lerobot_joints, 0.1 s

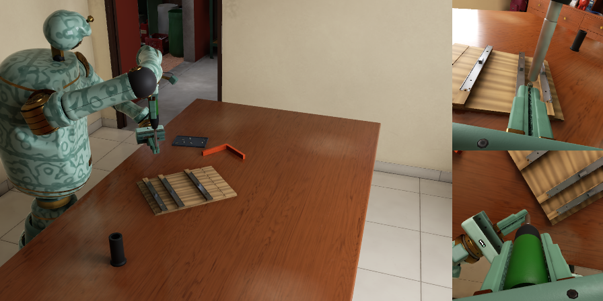R joints 119 6 -92 101 140 -105 126, 399 41 259, 1 0 -100, 0 -100 0, 34. L joints 29 52 -52 123 102 -27 134, 398 52 102, 25 -93 -27, -97 -26 0, 2. Torso joints 261. Base. Camera 504 -1623 937, 9 89 -45, 100 -10 1
{"right_j1.pos": 119.2, "right_j2.pos": 6.5, "right_j3.pos": -92.3, "right_j4.pos": 101.0, "right_j5.pos": 139.7, "right_j6.pos": -104.6, "right_j7.pos": 126.5, "right_grip.pos": 31, "left_j1.pos": 28.5, "left_j2.pos": 51.9, "left_j3.pos": -51.7, "left_j4.pos": 122.7, "left_j5.pos": 101.9, "left_j6.pos": -27.2, "left_j7.pos": 133.6, "left_grip.pos": 2, "t1.pos": 261.4, "forward.pos": 0.0, "left.pos": 0.0, "turn_left.pos": 0.0}

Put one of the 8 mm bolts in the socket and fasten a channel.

{"right_j1.pos": 118.7, "right_j2.pos": 6.6, "right_j3.pos": -92.5, "right_j4.pos": 101.3, "right_j5.pos": 139.1, "right_j6.pos": -104.2, "right_j7.pos": 126.5, "right_grip.pos": 0, "left_j1.pos": 28.5, "left_j2.pos": 51.9, "left_j3.pos": -51.7, "left_j4.pos": 122.8, "left_j5.pos": 101.9, "left_j6.pos": -27.2, "left_j7.pos": 133.6, "left_grip.pos": 0, "t1.pos": 261.5, "forward.pos": 0.0, "left.pos": 0.0, "turn_left.pos": 0.0}
